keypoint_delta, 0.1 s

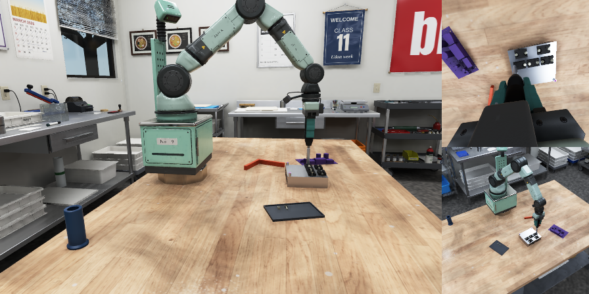R 336 201 1104, 1 100 0, -16 0 -99, 33. Camera 372, 0 22 98, 100 2 0

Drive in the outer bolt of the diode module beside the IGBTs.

R500505500493501467504500532
